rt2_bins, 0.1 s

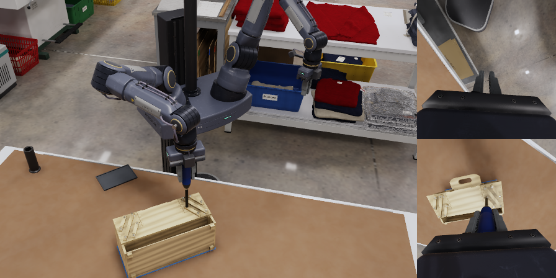R 515 -339 296, -1 0 -100, 24 97 0, 30. L 344 330 312, 0 -1 -100, -26 97 -1, 11. Base. Camera 1339 -799 1186, -66 43 -62, 54 84 2

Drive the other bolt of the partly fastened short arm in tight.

0 128 128 128 128 128 128 254 128 128 128 128 128 128 229 128 128 128
